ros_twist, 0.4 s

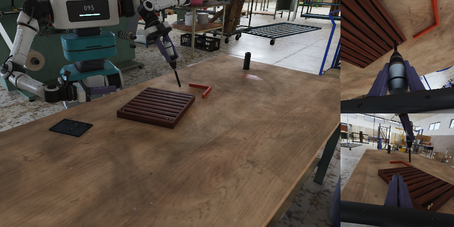R 440 -9 100, 0 99 -11, 100 0 0, 2. L 491 278 218, 55 25 -80, -21 97 15, 37. Base. Camera 1524 -322 559, -77 44 -47, 49 87 0

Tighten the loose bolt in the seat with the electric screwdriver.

right_twist: {linear: {x: 0.000, y: 0.000, z: 0.000}, angular: {x: 0.00, y: 0.00, z: 0.00}}
right_gripper: {position: 0.000}
left_twist: {linear: {x: -0.151, y: -0.110, z: 0.016}, angular: {x: -0.45, y: 0.26, z: 0.95}}
left_gripper: {position: 0.000}
cmd_vel: {linear: {x: 0.000, y: 0.000}, angular: {z: 0.000}}
